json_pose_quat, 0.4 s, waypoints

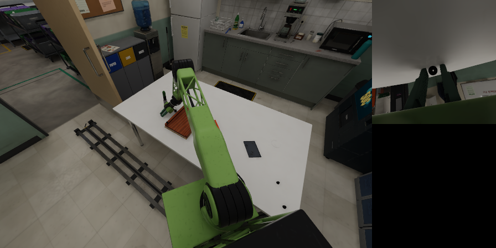R 958 102 8, -7 77 -64, -100 -9 0, 28. Base. Head -19 50. Camera 13 169 964, 61 -21 -77, -33 -94 0
{"arm": {"position": [0.958, 0.102, 0.008], "rotation": [0.288, -0.669, 0.609, 0.314], "gripper": 0.028}, "base": [0.000, 0.000, 0.000], "head": [-0.335, 0.872]}

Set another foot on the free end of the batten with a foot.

{"arm": {"position": [0.957, 0.104, 0.012], "rotation": [0.154, -0.719, 0.656, 0.172]}, "head": [-0.333, 0.872]}
